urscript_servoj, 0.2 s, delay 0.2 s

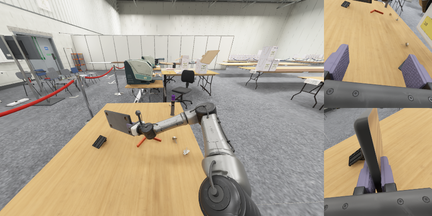R joints 49 100 -69 113 -10 -39 -71, 477 -637 934, 89 -42 -18, -43 -90 0, 13. L joints 7 57 11 115 142 -78 125, 381 318 982, 0 -100 -9, -100 0 7, 94. Torso joints 189. Base. Head -81 27. Camera 174 -90 1368, 14 -88 -46, -99 -16 0
servoj([0.8622, 1.7432, -1.2064, 1.9647, -0.1660, -0.6883, -1.2393]) # right
rq_move(220) # right
servoj([0.1242, 0.9868, 0.1952, 2.0050, 2.4718, -1.3629, 2.1827]) # left
rq_move(0) # left
set_torso([0.189])
set_base([0.000, 0.000, 0.0000])
set_head([-1.4146, 0.4765])

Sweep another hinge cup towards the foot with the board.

servoj([0.9211, 1.8785, -1.2701, 2.0513, -0.1143, -0.8529, -1.2005]) # right
rq_move(254) # right
servoj([0.1211, 0.9831, 0.1926, 2.0030, 2.4680, -1.3646, 2.1769]) # left
set_torso([0.192])
set_base([0.000, 0.000, -0.0003])
set_head([-1.4118, 0.4778])
